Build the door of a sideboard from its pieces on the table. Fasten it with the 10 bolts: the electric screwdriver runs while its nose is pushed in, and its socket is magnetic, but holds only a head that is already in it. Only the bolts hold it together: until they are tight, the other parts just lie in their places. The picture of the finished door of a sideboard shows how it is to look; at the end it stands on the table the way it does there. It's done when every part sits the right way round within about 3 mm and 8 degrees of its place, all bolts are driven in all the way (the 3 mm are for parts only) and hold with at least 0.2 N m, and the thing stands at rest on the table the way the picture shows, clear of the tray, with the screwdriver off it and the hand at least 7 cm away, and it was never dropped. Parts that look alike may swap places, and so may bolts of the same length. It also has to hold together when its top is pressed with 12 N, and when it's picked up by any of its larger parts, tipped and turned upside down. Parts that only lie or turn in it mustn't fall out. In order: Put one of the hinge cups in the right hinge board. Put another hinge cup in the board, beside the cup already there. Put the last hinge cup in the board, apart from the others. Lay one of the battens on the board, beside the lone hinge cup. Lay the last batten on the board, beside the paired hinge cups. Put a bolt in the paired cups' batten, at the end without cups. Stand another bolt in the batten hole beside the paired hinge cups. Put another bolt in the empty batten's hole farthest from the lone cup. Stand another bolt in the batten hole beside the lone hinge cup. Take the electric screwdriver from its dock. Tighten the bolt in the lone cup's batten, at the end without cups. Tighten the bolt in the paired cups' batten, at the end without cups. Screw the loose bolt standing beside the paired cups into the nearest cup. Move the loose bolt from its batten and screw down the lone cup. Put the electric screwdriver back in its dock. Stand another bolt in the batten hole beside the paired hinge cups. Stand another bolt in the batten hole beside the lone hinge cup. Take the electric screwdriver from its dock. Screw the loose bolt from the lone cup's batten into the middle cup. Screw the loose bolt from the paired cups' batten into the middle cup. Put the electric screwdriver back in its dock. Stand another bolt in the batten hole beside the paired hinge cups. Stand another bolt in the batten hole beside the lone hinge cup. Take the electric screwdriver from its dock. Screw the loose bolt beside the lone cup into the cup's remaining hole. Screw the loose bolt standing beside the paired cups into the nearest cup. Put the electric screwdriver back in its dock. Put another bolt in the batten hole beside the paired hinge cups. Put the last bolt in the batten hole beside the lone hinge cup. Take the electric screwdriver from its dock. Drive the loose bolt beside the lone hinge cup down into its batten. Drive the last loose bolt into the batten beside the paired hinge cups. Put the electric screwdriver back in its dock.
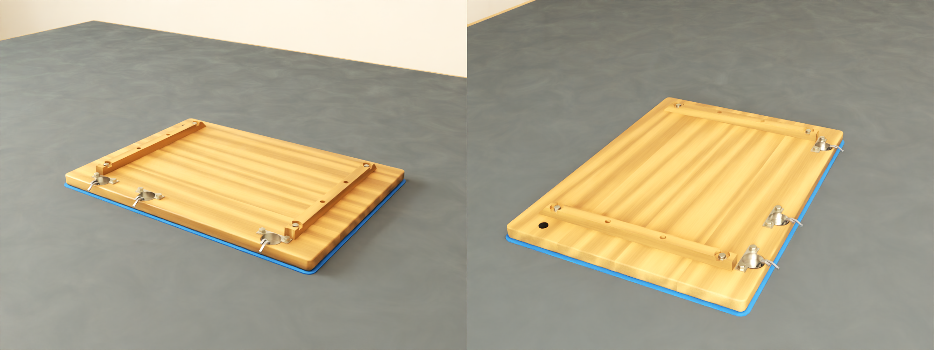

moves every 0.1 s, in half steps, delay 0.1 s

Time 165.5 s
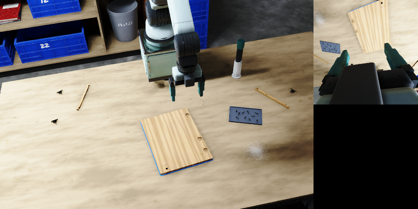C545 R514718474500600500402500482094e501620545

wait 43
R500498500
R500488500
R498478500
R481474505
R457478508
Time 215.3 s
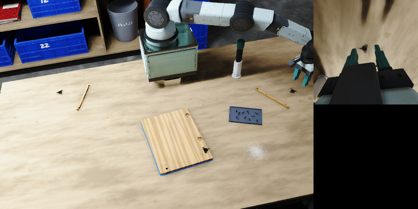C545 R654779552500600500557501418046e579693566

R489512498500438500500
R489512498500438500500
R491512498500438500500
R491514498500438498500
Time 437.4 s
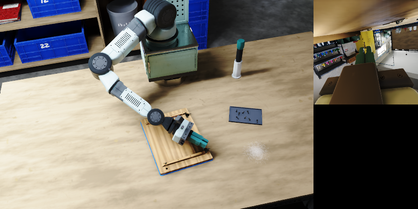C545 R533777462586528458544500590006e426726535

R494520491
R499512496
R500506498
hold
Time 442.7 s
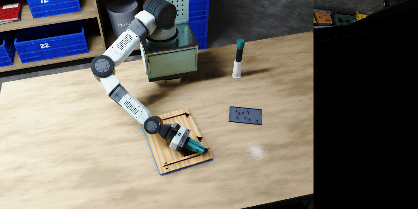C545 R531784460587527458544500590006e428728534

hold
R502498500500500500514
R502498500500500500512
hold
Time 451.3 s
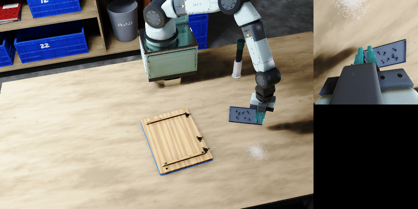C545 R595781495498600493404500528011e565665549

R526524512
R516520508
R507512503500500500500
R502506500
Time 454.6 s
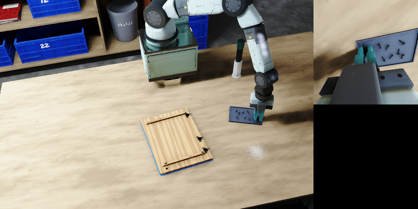C545 R597792508498600493402500522011e569669553

R500502500500500500489
hold
hold
hold
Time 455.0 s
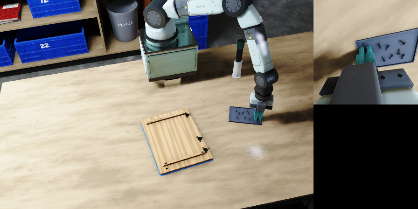C545 R597792508498600493402500522006e569669553

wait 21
R500500500
R500490500
R498478500
R484464502500496500500
R466458502500492502500
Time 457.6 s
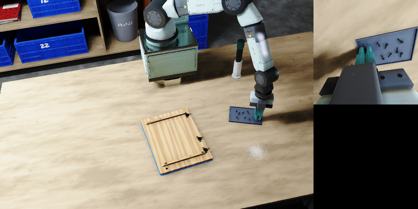C545 R597789508498600493402500522006e569667554

R439460504503482503500
R415468506506470509500
R396472504512462516500
R388476504518458523500
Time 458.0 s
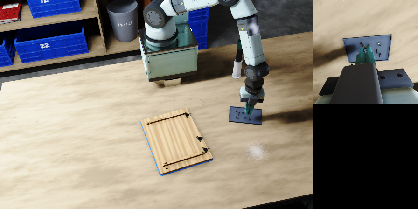C545 R582781509495600495400496505006e562656552

R390480503525460527500
R387482500527460529500
R389484501529462528500
R387486502531464528500
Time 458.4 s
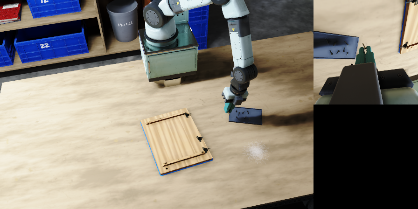C545 R559777509477597508406480474006e554651545

R389488501533466527500
R387490500537466526500
R388490497539468526500
R390490497540470523500
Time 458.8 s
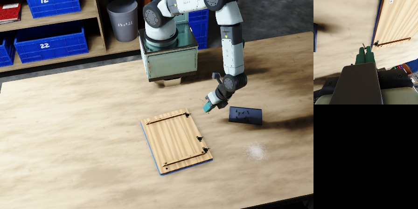C545 R532774510453585525422474443006e548654536

R392494497540472523500
R394498494542474523500
R396500494542478523500
R392500497542480523500
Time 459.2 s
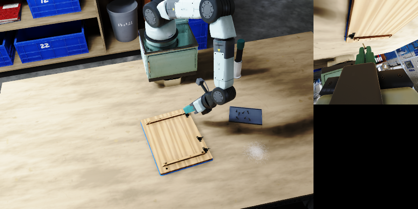C545 R513773509437569537437483424006e545660529

R398504495540484521500
R398506493540488523500
R406510493533492525500
R414514493524496525500
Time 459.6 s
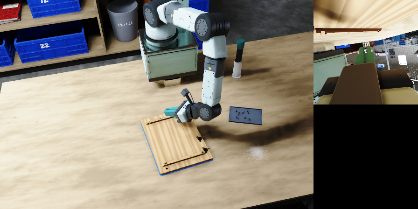C545 R489774508423542548447498415006e539677517

R425518495517500521500
R434520499512500516500
R453522501504500509500
R466524502
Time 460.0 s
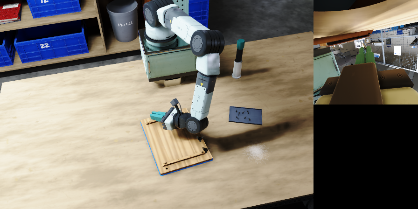C545 R476778507419528551447500415006e536687513

R480520501
R492514500
hold
R500502500
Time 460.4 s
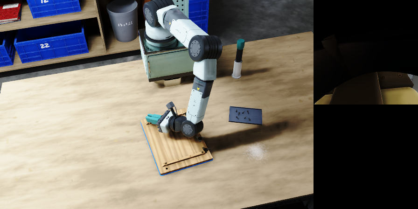C545 R472781507418527551447500415006e534692512

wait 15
R500502498
hold
R500504500
R500504500
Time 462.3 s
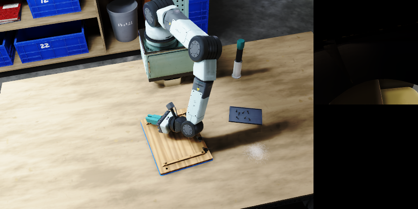C545 R472782507418528551447500415006e534693512

R500504500
R500504500
hold
R500504500
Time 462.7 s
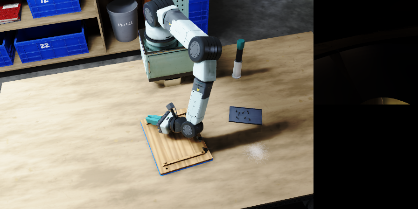C545 R472782507418528551447500415006e534693511

hold
R500502500
hold
hold
hold
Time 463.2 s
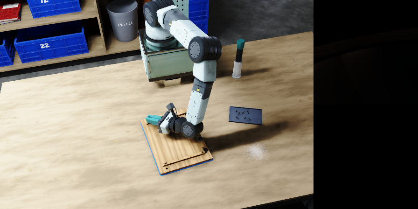C545 R472782507418527551447500415006e534693511

hold
hold
hold
hold
hold
R500504500
hold
R500502500
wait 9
Re479492490
hold
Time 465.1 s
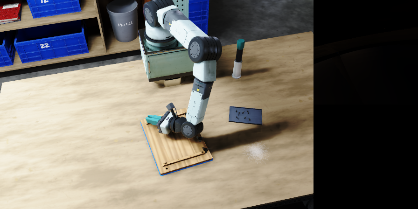C545 R472782507418527551447500415006e534693511

hold
R502502500
hold
hold
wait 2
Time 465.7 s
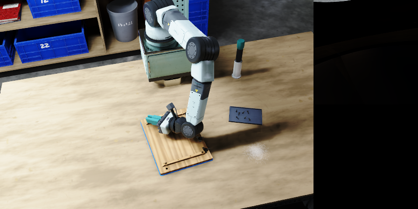C545 R472782507418527551447500415006e531693510

hold
hold
hold
hold
hold
hold
R501502498
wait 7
Re493498497
hold
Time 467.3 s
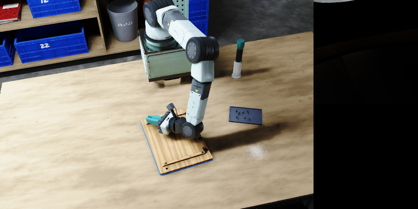C545 R472782507418527551447500415006e531693510

R500502498
hold
hold
R501502498
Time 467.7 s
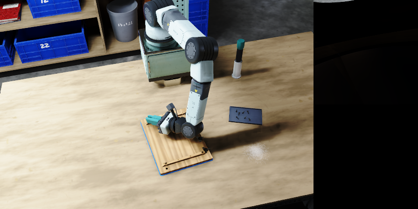C545 R472782507418527551447500415006e530692510

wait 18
R502502500
hold
hold
hold
hold
hold
hold
hold
Re493496497
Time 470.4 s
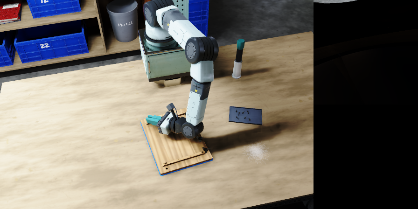C545 R472782507418527551447500415006e530693510

hold
hold
R502502501
hold
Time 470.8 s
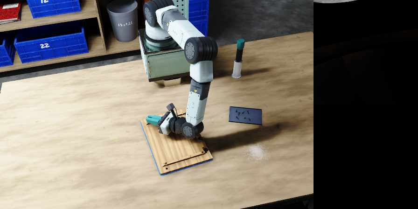C545 R472782507418527551447499415006e529692509

hold
hold
hold
hold
hold
hold
hold
hold
hold
R500502502
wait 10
R501502504
hold
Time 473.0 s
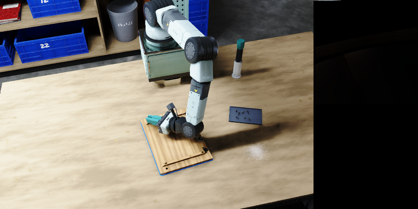C545 R472782507418527551447499415006e530692510

hold
R500502502
hold
hold
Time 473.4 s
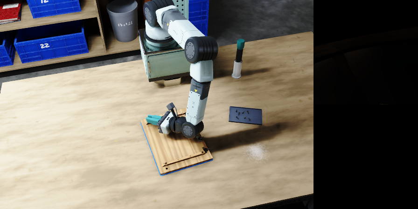C545 R472782507418527551447499415006e530692510

hold
hold
hold
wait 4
R500500502
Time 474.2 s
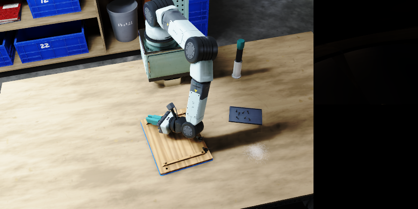C545 R472782507418527551447499415006e530692510

hold
hold
hold
hold
hold
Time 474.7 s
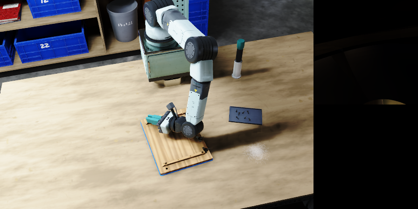C545 R472782507418528551447500415006e530692510

hold
R500502500
R498502500
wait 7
Re493498496
hold
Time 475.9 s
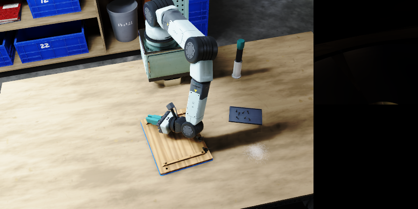C545 R472782507418527551447500415006e530692510

hold
R498500499
R498502499
hold
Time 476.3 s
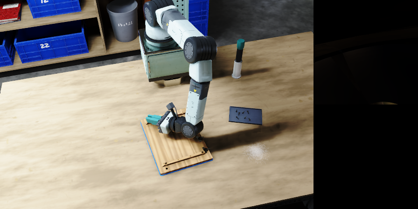C545 R472782507418527551447500415006e529691509

hold
hold
hold
hold
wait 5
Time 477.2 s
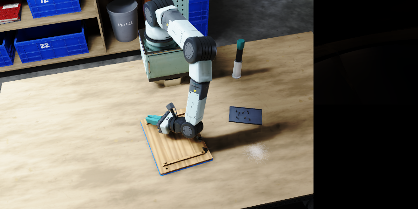C545 R472782507418527551447500415006e528692509

R498502499
hold
hold
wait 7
R500502498
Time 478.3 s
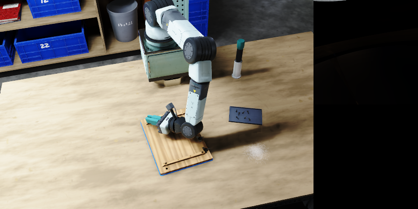C545 R472782507418527551447500415006e528692509

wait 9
R501502498
hold
hold
hold
